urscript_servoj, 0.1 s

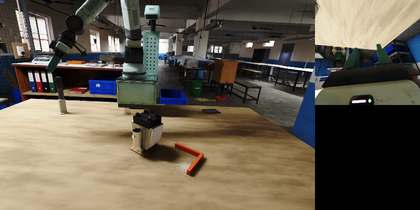R joints -9 20 -56 127 35 11 -13, 335 -360 319, 27 -47 -84, 87 50 0, 52. Camera 1076 125 413, -95 1 -32, 0 100 4
servoj([-0.1544, 0.3560, -0.9787, 2.2163, 0.6141, 0.1929, -0.2300])
rq_move(113)

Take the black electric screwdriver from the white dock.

servoj([0.0270, 0.3917, -0.9736, 2.1268, 0.5891, 0.4142, -0.2713])
rq_move(102)
